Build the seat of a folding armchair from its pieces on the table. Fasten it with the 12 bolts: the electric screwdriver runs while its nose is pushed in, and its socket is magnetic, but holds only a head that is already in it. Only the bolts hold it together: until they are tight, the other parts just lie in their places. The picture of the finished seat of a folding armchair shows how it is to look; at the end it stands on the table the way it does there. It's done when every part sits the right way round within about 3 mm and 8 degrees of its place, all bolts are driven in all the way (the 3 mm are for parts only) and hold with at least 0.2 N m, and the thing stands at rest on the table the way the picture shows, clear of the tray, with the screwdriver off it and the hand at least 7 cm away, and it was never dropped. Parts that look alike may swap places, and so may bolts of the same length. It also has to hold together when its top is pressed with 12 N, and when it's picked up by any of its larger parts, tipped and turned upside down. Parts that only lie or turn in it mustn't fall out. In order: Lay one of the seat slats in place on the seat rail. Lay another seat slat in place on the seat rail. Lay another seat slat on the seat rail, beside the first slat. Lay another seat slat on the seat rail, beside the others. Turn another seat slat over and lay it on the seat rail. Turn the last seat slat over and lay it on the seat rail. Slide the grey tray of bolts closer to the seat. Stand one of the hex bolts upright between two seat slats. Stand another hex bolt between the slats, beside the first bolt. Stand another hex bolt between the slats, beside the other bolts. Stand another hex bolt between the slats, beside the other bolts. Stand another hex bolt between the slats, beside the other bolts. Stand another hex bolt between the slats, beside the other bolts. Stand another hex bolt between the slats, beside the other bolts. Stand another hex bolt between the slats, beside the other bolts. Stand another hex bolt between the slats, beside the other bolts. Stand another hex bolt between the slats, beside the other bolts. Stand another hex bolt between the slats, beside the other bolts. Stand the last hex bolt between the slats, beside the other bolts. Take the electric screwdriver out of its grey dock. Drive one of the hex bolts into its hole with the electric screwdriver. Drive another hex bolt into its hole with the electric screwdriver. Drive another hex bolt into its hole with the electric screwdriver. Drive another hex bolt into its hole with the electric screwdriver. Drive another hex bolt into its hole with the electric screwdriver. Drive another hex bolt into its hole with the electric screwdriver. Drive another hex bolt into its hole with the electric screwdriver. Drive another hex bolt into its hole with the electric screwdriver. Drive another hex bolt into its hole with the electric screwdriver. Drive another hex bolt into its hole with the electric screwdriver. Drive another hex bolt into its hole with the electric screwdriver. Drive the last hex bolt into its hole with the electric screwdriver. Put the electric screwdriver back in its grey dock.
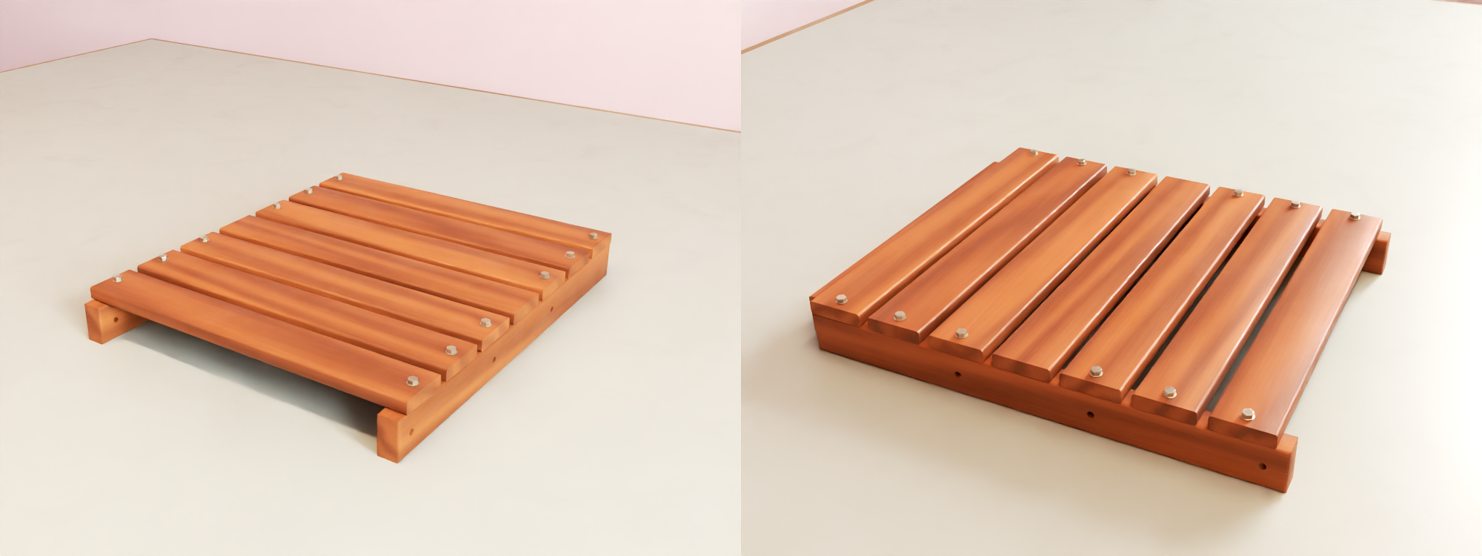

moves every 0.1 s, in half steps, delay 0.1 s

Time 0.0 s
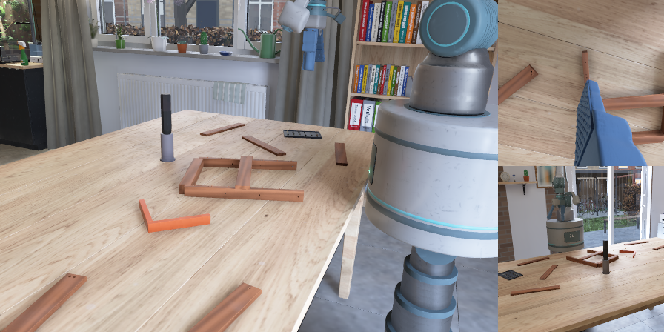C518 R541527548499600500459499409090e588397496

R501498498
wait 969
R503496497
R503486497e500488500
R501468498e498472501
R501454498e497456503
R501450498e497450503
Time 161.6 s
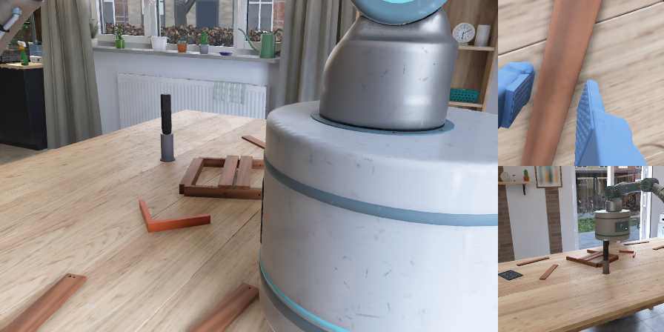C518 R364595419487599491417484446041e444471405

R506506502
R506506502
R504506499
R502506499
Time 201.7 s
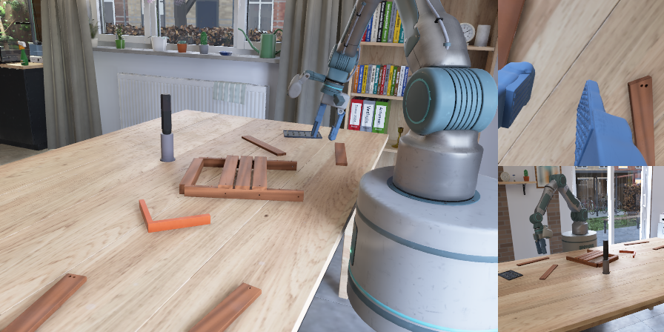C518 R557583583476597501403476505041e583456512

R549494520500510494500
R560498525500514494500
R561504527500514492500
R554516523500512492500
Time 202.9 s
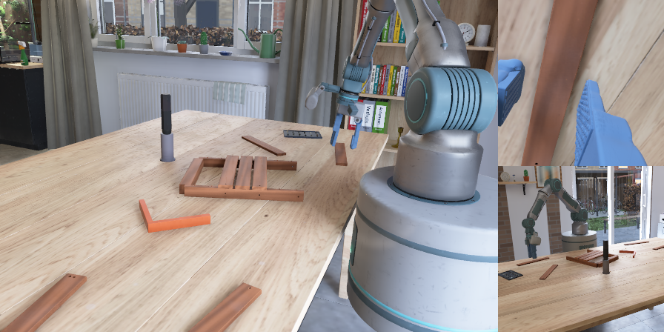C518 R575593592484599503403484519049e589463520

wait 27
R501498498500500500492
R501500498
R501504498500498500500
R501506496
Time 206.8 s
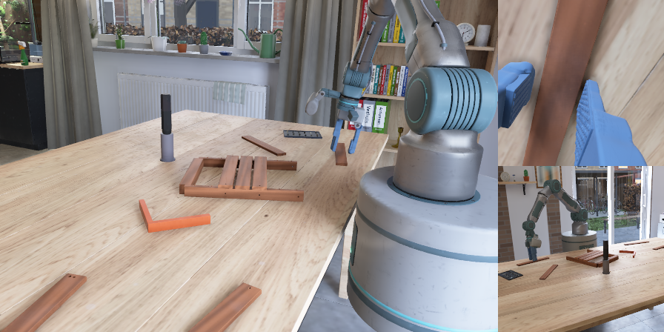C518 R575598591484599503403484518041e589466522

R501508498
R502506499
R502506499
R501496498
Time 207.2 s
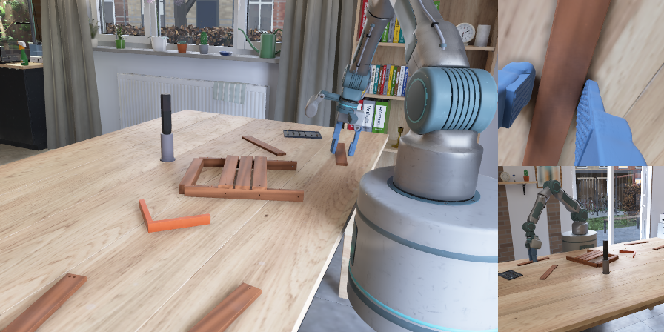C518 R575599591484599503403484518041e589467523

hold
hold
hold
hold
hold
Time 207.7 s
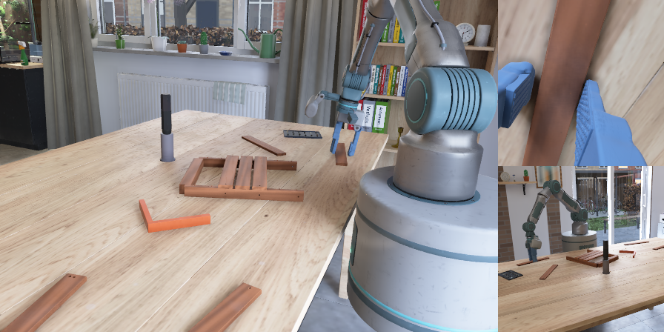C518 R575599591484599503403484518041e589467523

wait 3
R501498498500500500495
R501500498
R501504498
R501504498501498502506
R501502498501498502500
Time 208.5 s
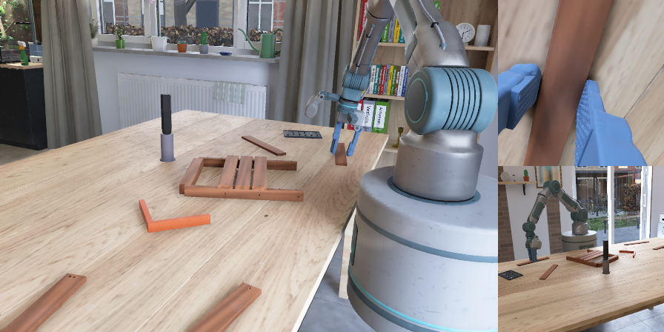C518 R575599591484599503403484518036e589467523

hold
R501504498500500500463
hold
hold
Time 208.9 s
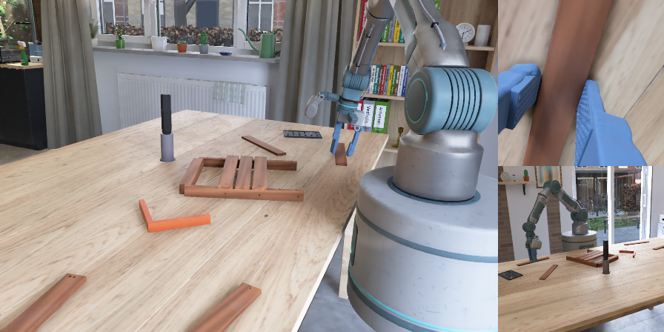C518 R576599591485599503403485518035e589467523

hold
hold
hold
hold
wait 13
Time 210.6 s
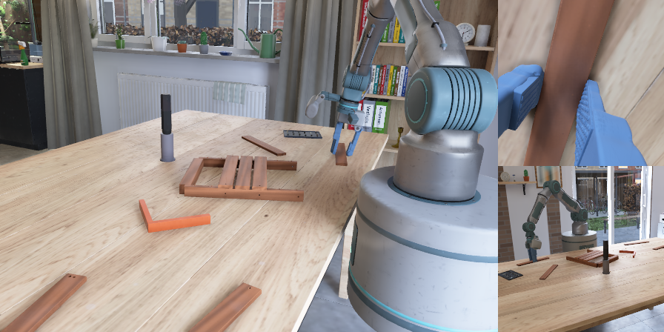C518 R576599591484599503403484518034e589467523

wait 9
R496498499
R496490499
R499474498
R501456498
R498442493499500504500
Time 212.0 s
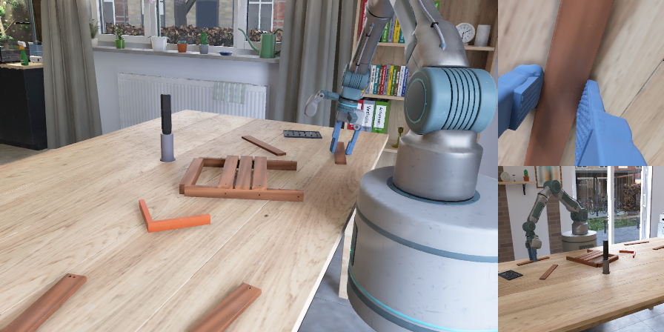C518 R575596591484599503403484518034e589464521

R491432487493500509500
R478428475487502517500
R463428463480504526500
R451432451475504532500
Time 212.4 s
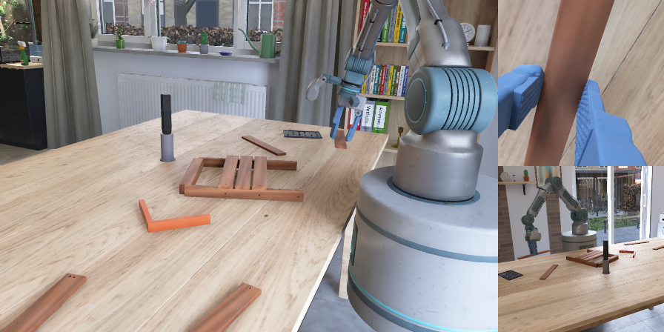C518 R571582588475597498405476520034e590458515

R441438444469504539500
R435440436463504546500
R428436428458504549500
R428434428458504549500
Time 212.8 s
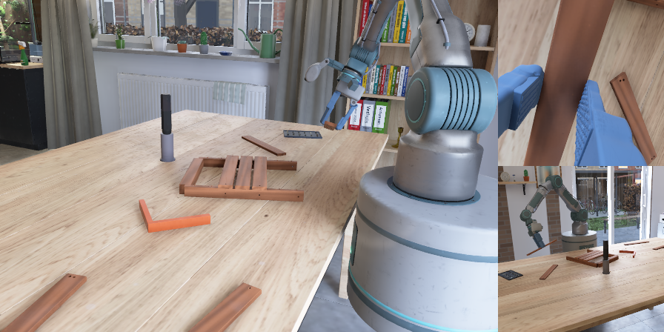C518 R558569576448583478416456531034e592457515

R431436433459502545500
R441444442464500540500
R451452451468500533500
R464464463477500525500
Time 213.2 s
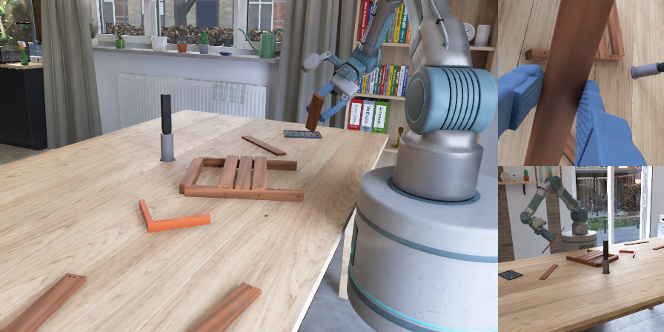C518 R544557563427555460432443546034e592459517

R479476478485500517500
R491486487491500510500
hold
hold
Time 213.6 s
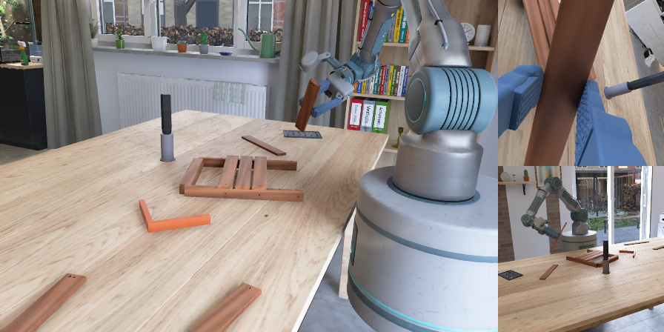C518 R540552559422542455438442553034e592461518

R501498498
hold
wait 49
R501494496
R501486498
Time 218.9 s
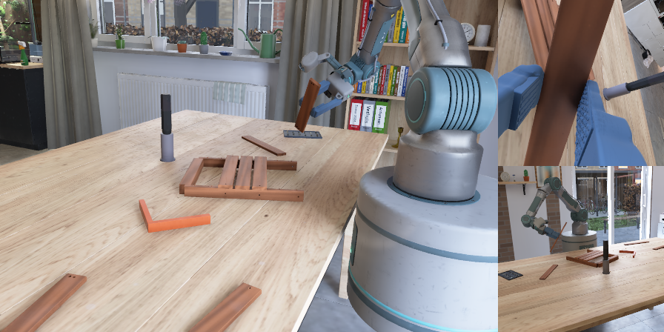C518 R540552559422542455438442553034e592461518

R501478498
R501470498504498501500
R497466495510494503500
R491468489518488503500
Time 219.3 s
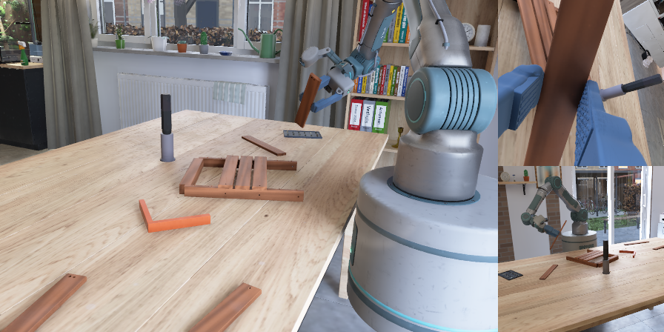C518 R539547559422543455438439549034e591458515

R481476485528484504500
R474490480536478504500
R471504477544472506500
R466516472550466506500
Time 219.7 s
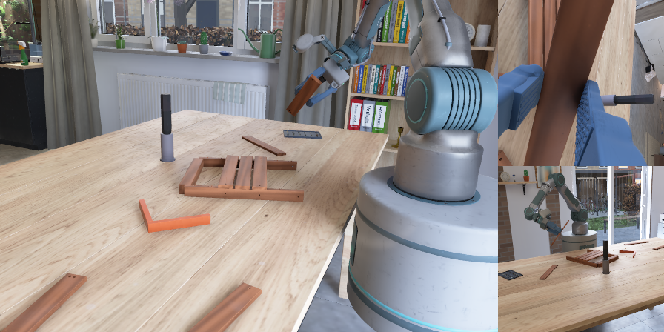C518 R534545556428553455434428521034e587452509

R462520471552462506500
R460522470553458504500
R462522471551456504500
R466520472546456504500
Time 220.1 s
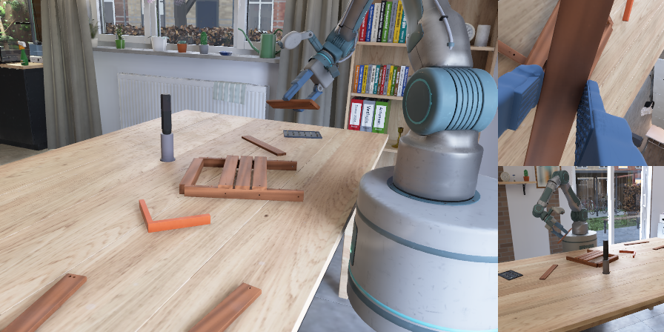C518 R525551549440568459438427471034e580448503

R468520473545456504500
R466522472543452503500
R464522472541450501500
R464522472539448500500
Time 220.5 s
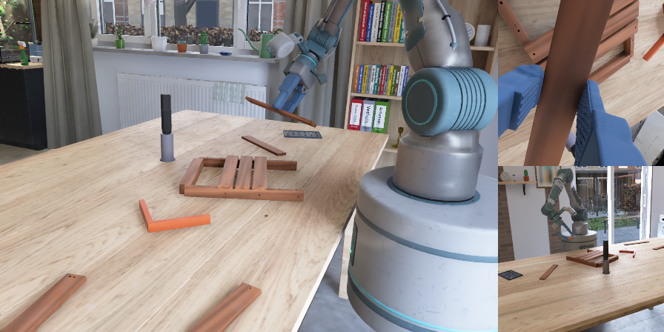C518 R518556544452580463458443430034e573445497

R464520472537448500500
R465518470534446499500
R465518470532442498500
R464520472532440498500
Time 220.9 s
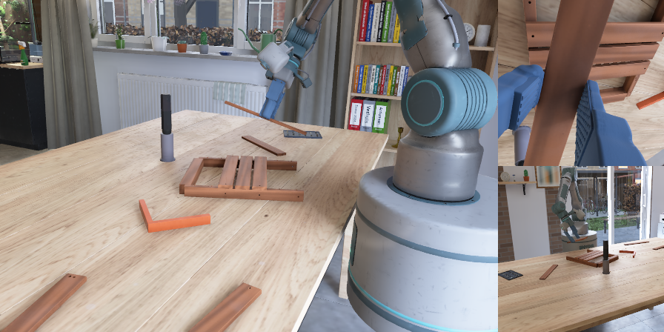C518 R510561538467589469493465407034e566444492

R464520472530440498500
R466518474524442494500
R465518476522442494500
R464520473521440493500
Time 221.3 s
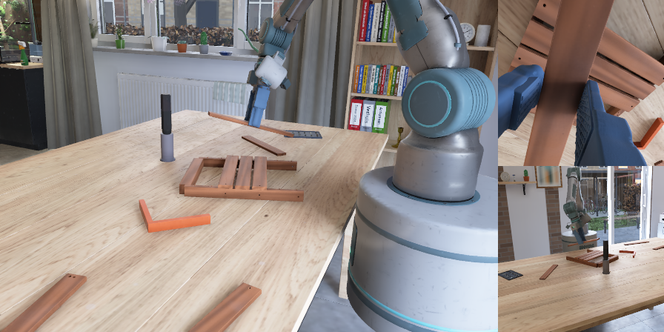C518 R502566532483596476535483408034e558445488

R465518470519438491500
R467518470515440490500
R466520472513440489500
R463518475511438489500
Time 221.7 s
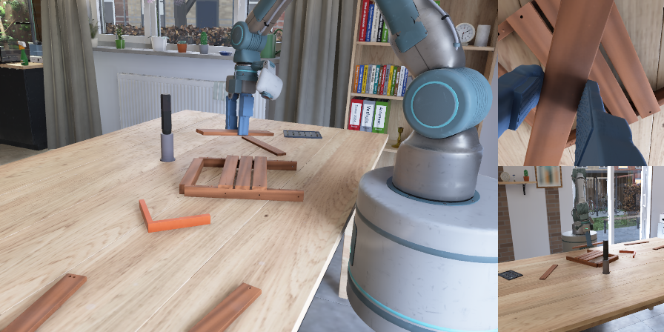C518 R494571526500599484573490432034e548448485

R464518473510436486500
R464518473506438485500
R468522475504440485500
R474524480503450488500
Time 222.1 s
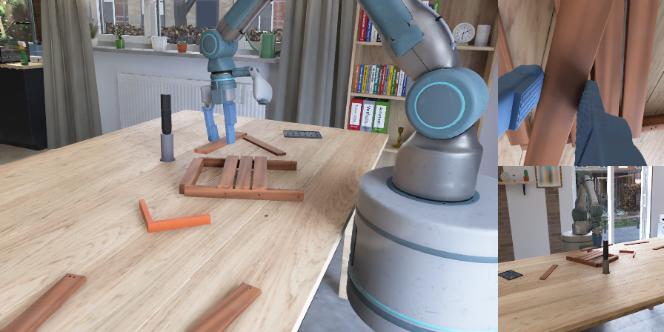C518 R486576521516598493595483472034e537454482

R480528484503462490500
R485534488500474494500
R491538489499482496500
R498534493
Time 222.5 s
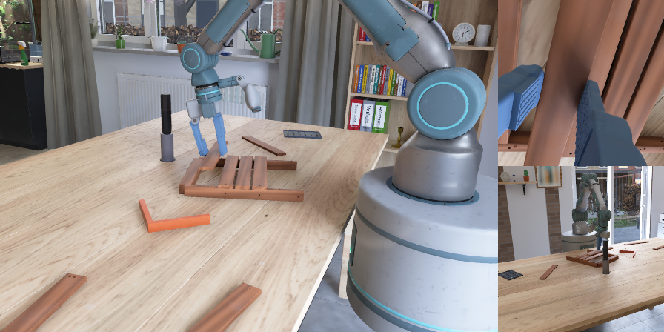C518 R482584518523597498597477494034e529459481

R499526496
R501518498
R501512498
hold
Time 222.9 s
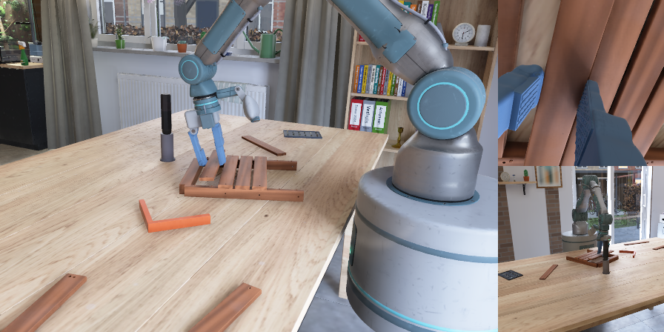C518 R482589518523597498597477494034e527462482

hold
R502496501500498500500
hold
hold
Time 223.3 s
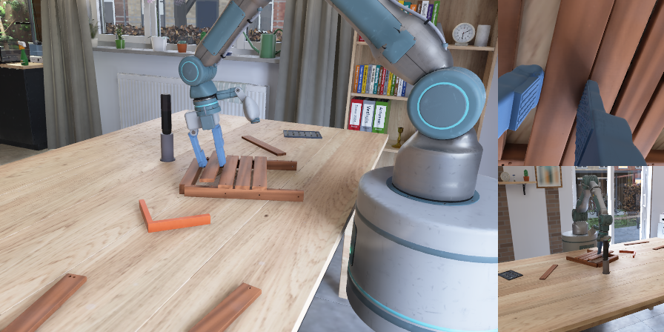C518 R482589518523597498597477495034e527462482

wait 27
R501498498
R502502501
R504506501502498499500
R503508503
R504508501
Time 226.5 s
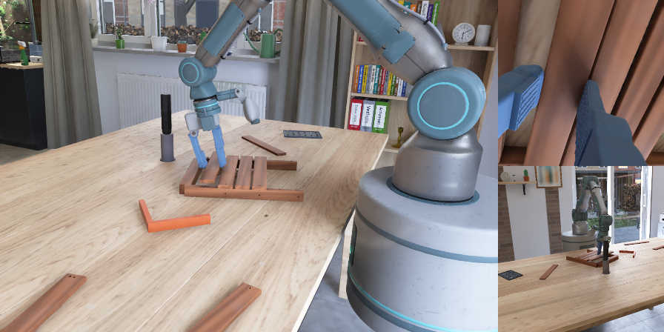C518 R482590519524597499597476496034e526463483

R504506501
R502506499
R501506498
R501504498
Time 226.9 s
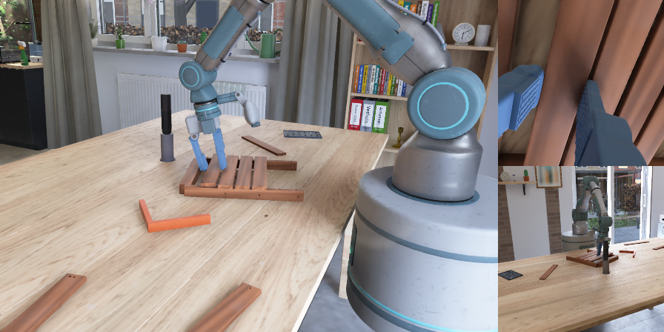C518 R483592519524597499597476496034e526464483

R501498498
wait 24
R502498499500500500514
R502498499500500500508
hold
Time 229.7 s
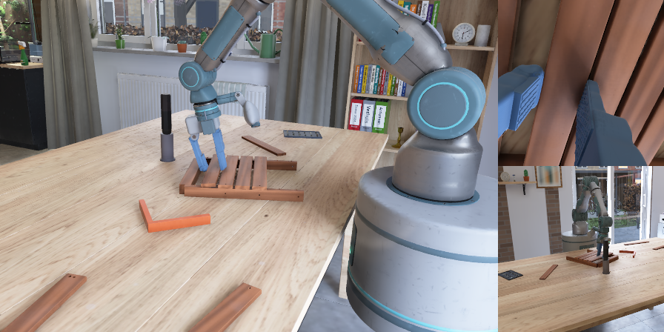C518 R482592519524597499597476496034e526463483

hold
hold
hold
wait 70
R501492498
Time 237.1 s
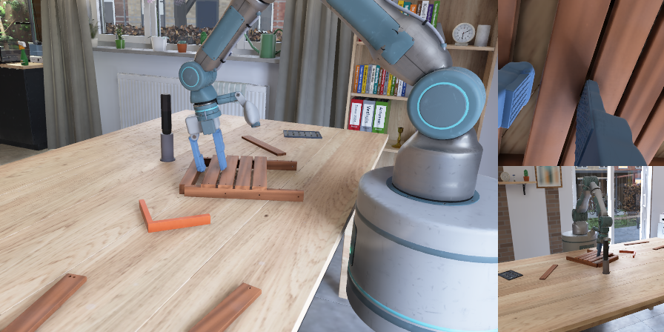C518 R483592519524597499597476496042e526463483

R501484498
R499472496
R501464490499500502508
R504460472499502502500
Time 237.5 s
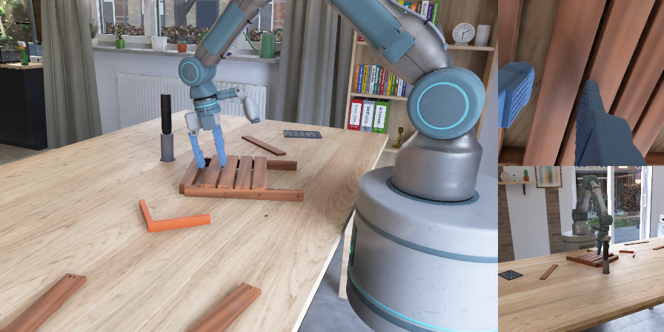C518 R482587518523597499597477496043e528461481

R505460452500506500500
R503468428502508501500
R504480410501508502500
R506490402499508502500
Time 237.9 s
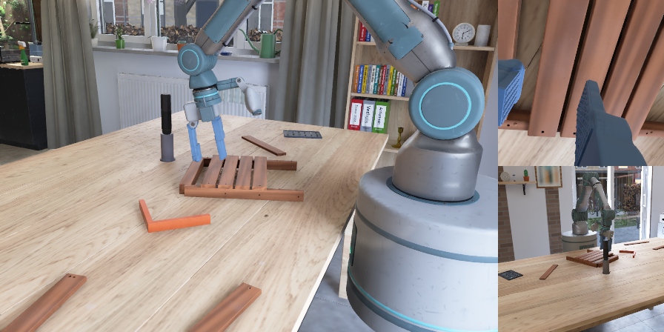C518 R483581504522598499597478491050e532453473

R506498402499510502500
R507502398499510502500
R509500392498510501500
R507498390498512501500
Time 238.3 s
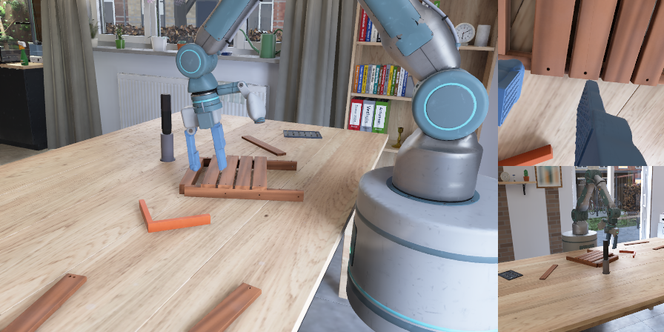C518 R484581482521598498596479484050e533449462

R508496388499512502500
R507498392499510502500
R507500398498510501500
R507502398498510501500
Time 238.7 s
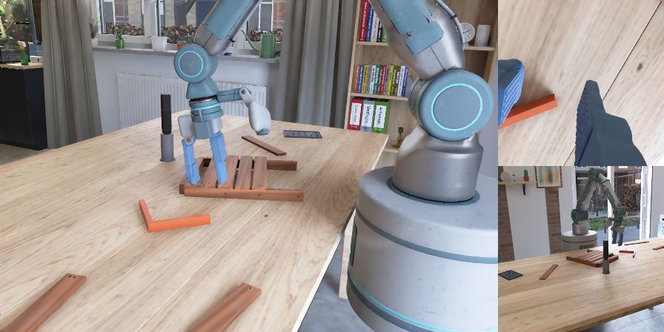C518 R486581458520598497595480476050e535446451

R506500394498510501500
R507500390498510501500
R507500390499512502500
R509500391499512502500
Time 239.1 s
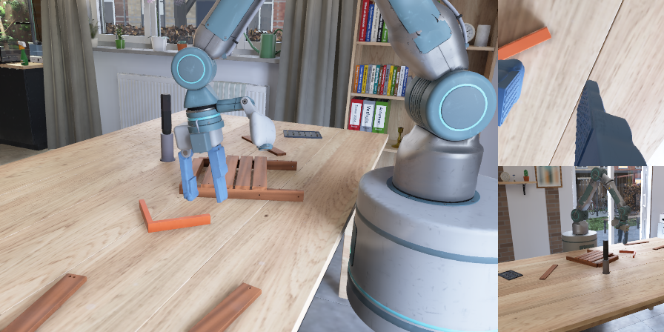C518 R487581435518598496593481468050e535445440

R509498391497510503500
R506498394497510503500
R505498398498510501500
R505496398498510501500
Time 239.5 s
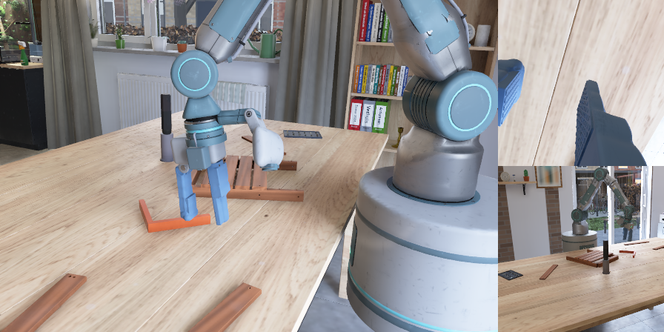C518 R488582412517598495590483461050e537445429

R508494396498510501500
R509496392498512501500
R505500391498512501500
R504502393497510503500
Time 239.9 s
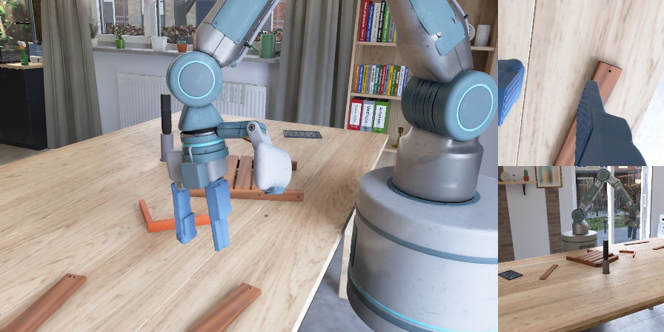C518 R490581389515599493587483453050e538447418

R505504400497508503500
R506508410498508501500
R507514423496508501500
R504524441496506501500
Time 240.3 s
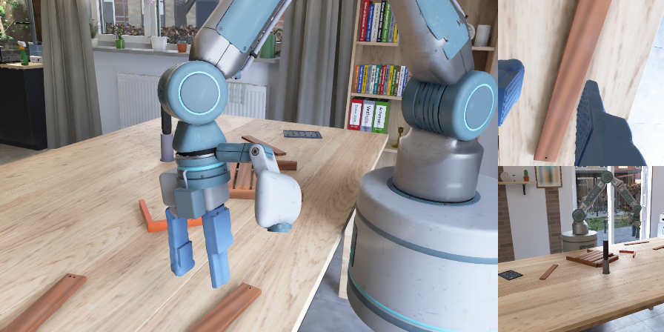C518 R491584369514599492584484448050e537451408

R502532461498504501500
R501532482
R501528496
R502520501
